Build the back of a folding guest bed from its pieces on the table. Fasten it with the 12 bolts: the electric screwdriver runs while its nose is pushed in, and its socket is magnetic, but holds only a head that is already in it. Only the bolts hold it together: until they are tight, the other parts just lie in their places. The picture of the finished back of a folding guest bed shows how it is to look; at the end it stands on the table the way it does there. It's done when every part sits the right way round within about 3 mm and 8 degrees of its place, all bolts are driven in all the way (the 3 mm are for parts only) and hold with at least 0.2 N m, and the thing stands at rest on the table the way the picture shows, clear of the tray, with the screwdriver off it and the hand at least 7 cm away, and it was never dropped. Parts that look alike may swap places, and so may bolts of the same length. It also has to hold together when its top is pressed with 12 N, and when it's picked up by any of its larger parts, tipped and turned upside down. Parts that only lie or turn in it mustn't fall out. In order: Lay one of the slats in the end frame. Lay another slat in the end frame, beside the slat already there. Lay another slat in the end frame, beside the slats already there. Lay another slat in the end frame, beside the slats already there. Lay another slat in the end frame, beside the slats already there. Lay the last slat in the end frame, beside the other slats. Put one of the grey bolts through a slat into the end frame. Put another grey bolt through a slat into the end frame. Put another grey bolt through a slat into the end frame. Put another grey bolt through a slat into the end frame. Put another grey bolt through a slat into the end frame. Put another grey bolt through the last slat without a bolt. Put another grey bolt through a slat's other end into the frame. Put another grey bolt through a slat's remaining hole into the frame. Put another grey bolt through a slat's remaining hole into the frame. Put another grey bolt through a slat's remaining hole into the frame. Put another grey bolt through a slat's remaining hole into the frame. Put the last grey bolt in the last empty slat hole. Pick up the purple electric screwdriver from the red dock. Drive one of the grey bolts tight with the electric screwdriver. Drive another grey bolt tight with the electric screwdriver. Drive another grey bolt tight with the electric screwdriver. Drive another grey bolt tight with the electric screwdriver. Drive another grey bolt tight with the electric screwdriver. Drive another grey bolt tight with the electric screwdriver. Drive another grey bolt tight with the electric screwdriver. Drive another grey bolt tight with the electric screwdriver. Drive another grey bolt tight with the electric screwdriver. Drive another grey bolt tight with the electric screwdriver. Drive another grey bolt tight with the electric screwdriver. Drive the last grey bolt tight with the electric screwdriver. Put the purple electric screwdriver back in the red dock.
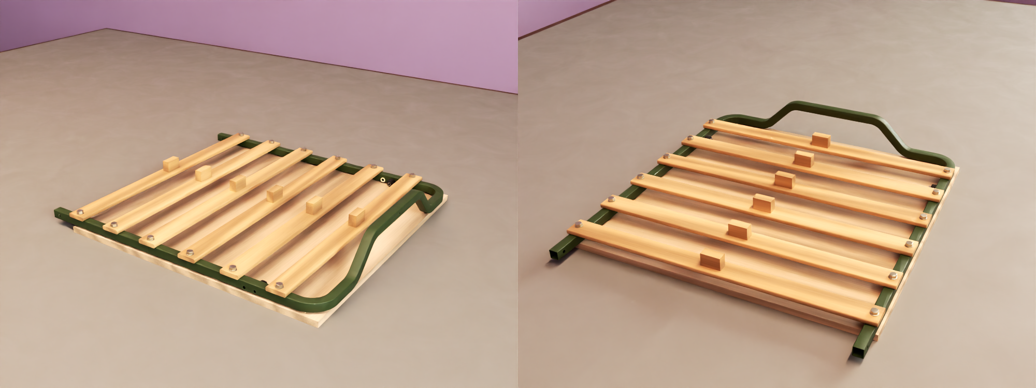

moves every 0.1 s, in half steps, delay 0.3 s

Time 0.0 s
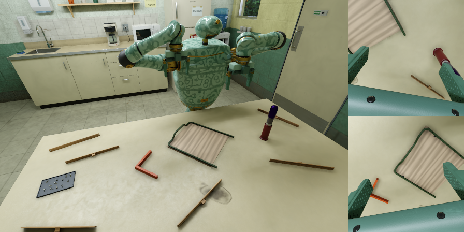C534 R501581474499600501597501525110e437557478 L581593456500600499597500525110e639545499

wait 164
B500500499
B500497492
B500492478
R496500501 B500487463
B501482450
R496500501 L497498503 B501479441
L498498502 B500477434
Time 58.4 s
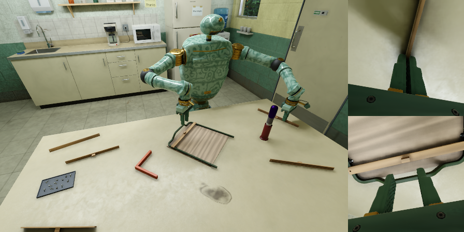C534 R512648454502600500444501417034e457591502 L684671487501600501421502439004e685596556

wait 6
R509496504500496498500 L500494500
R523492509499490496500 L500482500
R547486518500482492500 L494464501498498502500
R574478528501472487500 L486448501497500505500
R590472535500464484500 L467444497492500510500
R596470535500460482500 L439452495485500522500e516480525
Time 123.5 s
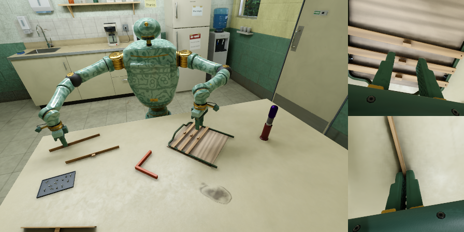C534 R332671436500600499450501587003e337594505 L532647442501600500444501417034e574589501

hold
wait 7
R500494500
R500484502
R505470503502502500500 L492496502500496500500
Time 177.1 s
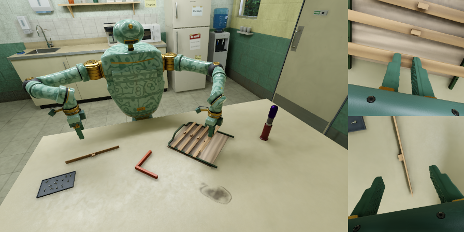C534 R378634418499600499458501591070e315582454 L549652429499600500555501583017e560584499

hold
hold
L500498500
hold
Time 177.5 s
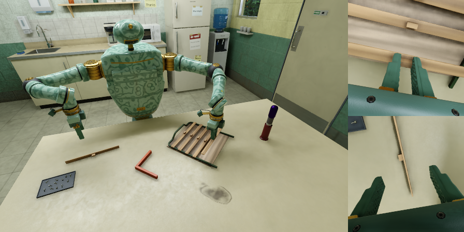C534 R378634418499600499458501591070e315582454 L550655429500600500556500583017e560585499

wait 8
L500500500
L500510500
L500524502
L500538502
L500544500498500502500e494514493
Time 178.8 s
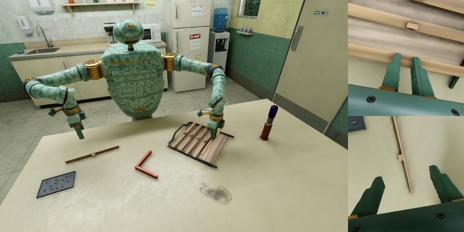C534 R378634418499600499458501591070e315582454 L550656429500600500555500583017e560586499

L500538500
L500526502
L500514502500500500500
L500506500
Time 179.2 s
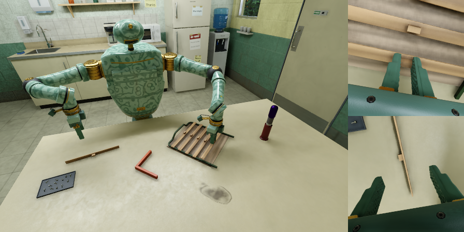C534 R378634418499600499458501591070e315582454 L550665429499600499555501583017e559589498

hold
hold
hold
hold
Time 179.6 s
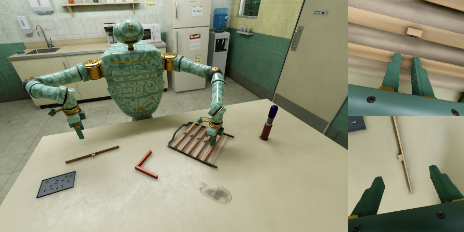C534 R378634418499600499458501591070e315582454 L550667429499600500555501583017e558590498

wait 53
L498502502500500502517
hold
L500500502500500500500
L500498500
hold
hold
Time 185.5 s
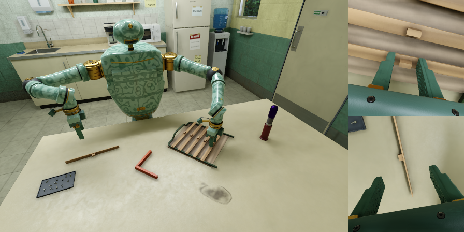C534 R378634418499600499458500591070e315582454 L550667429499600500556501583034e558590498

R500504500500500500495 L500498500
R498518498 L500494502
R490536494500500500495 L500486502
R485556489 L500472502
R481572488500502500495 L498454502
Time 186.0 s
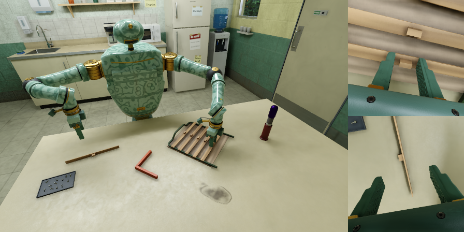C534 R378635417499600499458501591065e315583454 L550667429499600500555501583034e558590498

R480580486 L498434500
R480580486498502498495 L498428500
R478578486e500518502 L498438500
R481572488500500500495 L498456500
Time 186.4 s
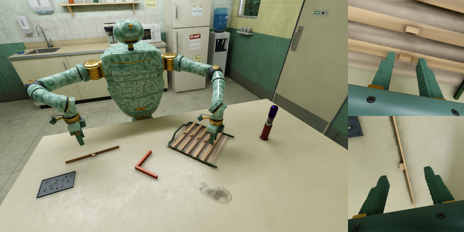C534 R374649415499600500459500591055e315588455 L550659429499600500555501583034e560586499

R490556490 L498478500
R497542495498500500495 L500492502
R500526498
R500514500500502500495
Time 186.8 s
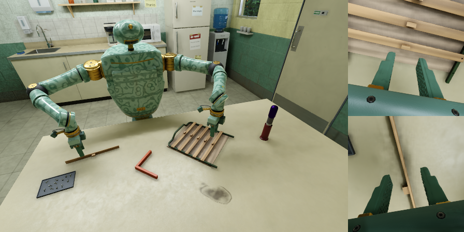C534 R370666412499600500459500591045e316592455 L550647429499600499555501583034e561582500

R498506500
R498500500500500500495
hold
R500498500498500500496
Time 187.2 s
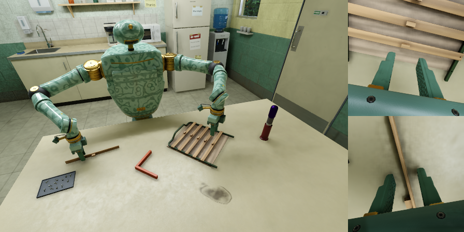C534 R370671411499600500460500592035e317594454 L550647429499600500555501583034e561582500

hold
R500500502500500500495
hold
R500500500500500500495
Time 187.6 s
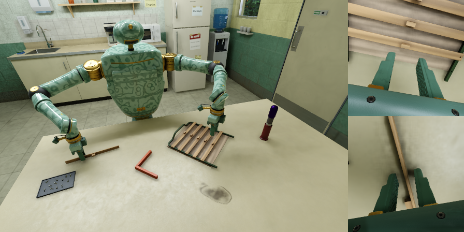C534 R370671411499600499460501591026e316594454 L550647429499600500555501583034e561582500

hold
R498498502500500500495
R498498502
R500498500500500500497
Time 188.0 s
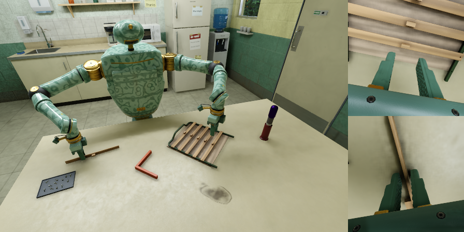C534 R370672411499600499460500591016e317594454 L550647429499600500555501583034e561582500

hold
R500500500500500498497
hold
R498500502500500500500
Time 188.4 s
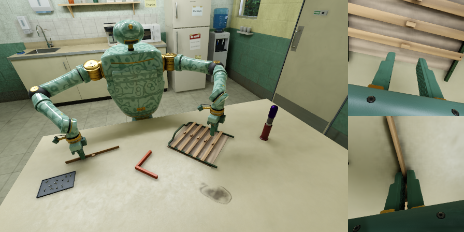C534 R370671411499600499460500591006e317594454 L550647429499600500555501583034e561582500

hold
hold
R500500500500500500505
hold
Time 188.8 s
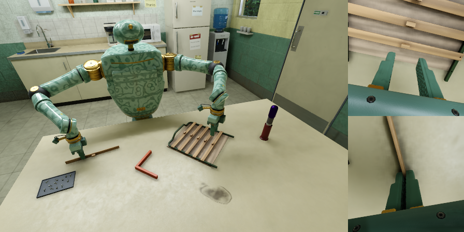C534 R370671411500600499459501591003e316594455 L550647429499600500555501583034e561582500

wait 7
R500492500 L489496498500500502500
R498478500 L474494494500498508500
R502462500500498500500 L448488487502496516500
R510448498498494498500 L420482483503494524500
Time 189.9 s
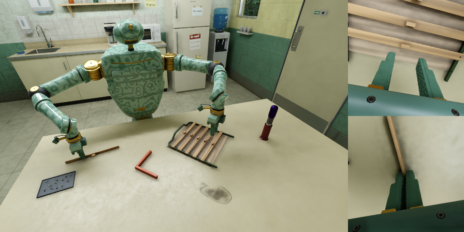C534 R370671411500600499459501591003e316594455 L549647429498600500555501583034e561582500

R533444492490486494500 L403478481502492528500
R567448487484474491500 L397476480503492530500
R590454481479464488500 L395476479503492530500
R599458475474460485500 L395474479503492530500e479498470
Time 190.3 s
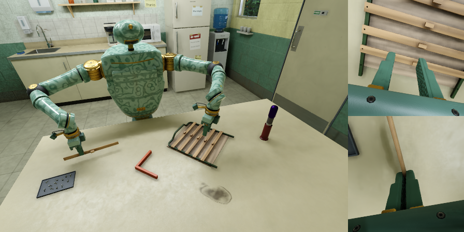C534 R373661410502600495455505589003e315591455 L533644425482598501551508586034e558581495

R599462475474458483500 L397474478503494532500
R601464477473456481500 L398476476503492532500
R602468479471456482500 L398480474503492532500
R602468481472456484500e533506472 L396476475501492533500
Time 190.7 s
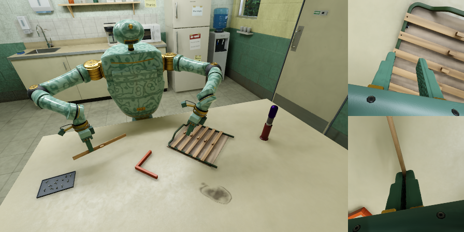C534 R394651405515597480432525569003e322591448 L510638421460592502543517589034e553582489

R603466483472456484500 L392476477501492533500
R604464480471456482500 L394476475503492530500
R600464479474458483500 L394476475503492530500e464516469
R592466481476462485500 L392478477503492532500
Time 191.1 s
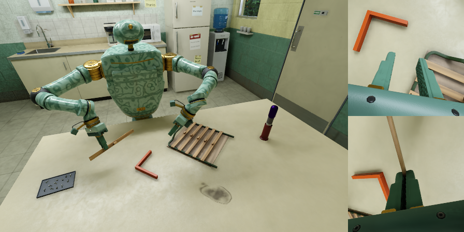C534 R417644400535588469418545536003e330593442 L487634415439579501532523592034e547586482

R570472484480470486500 L399484480502492528500
R543482490488482491500 L410496482501494522500e460544478
R519490496495492495500 L425510486499496515500
L442524491
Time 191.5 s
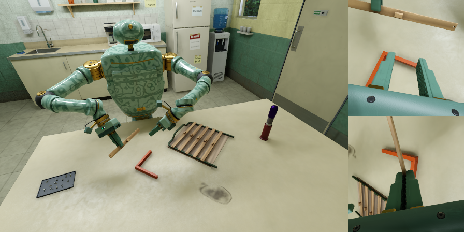C534 R437637396553578467418557503003e339595437 L464629410423564500522526594034e539590475

L462522496498498502500
L478514501
L488506503
hold
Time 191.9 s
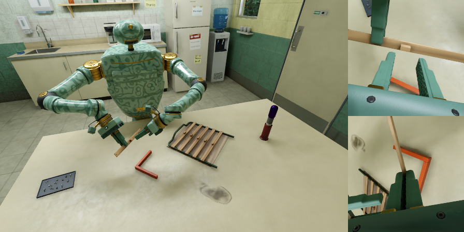C534 R439636395556576467419559499003e340595436 L450633408419559499518527594034e531597471

hold
hold
hold
hold
hold
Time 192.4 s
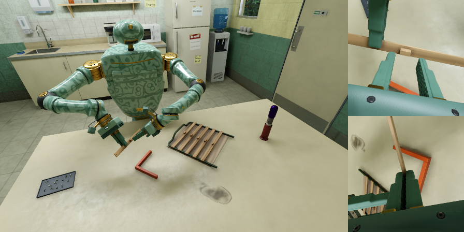C534 R439636395556576467419559499003e340595436 L449634408419559498518528594034e531598471

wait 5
L492502500
L481508498
L475512499
L473514500502500502500
L478512501
L486508501
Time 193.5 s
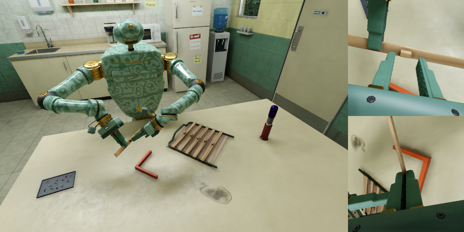C534 R439636395556576467419559499003e340595436 L446635408419559498518528594034e529599470

hold
L498500502
L498500502500500500494
hold
